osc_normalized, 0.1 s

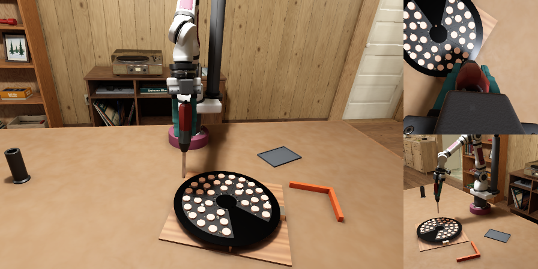R 356 -54 221, 26 1 -97, 10 -99 1, 32. Camera 951 -117 520, -88 16 -46, 16 99 4

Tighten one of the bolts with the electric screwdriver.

[0.003, 0.013, -0.048, 0.000, 0.000, 0.012, 0.50]
